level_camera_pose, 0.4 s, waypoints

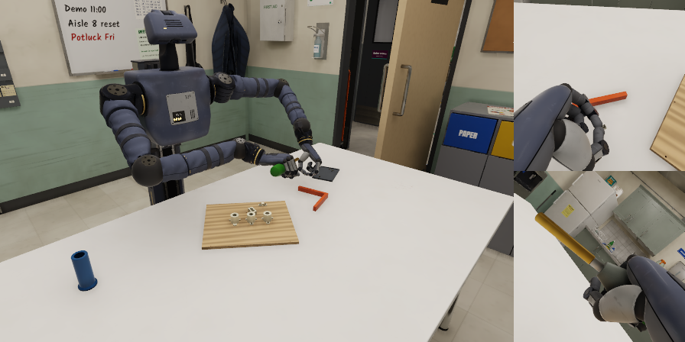R 127 462 951, 52 80 -31, 80 -58 -14, 0, tips 36 62 103, 19 34 72, 5 33 72, -9 28 69, -21 28 68. L 192 534 1150, -42 80 -43, -85 -18 50, 0, tips 18 -41 106, 19 -54 107, 6 -44 66, -10 -42 59, -22 -40 53. Camera 624, 0 41 91, 100 0 0
R532615488552580469580442486000t500500500i500500500m500500500r500500500l500500500 L548634537458580457415482550000t500500500i500500500m500500500r500500500l500500500

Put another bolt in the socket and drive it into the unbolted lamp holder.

R532615488552580469581443486000t498503499i503511483m499510484r499514481l499513478 L546633535454578458419483556000t500499499i500501499r500501500
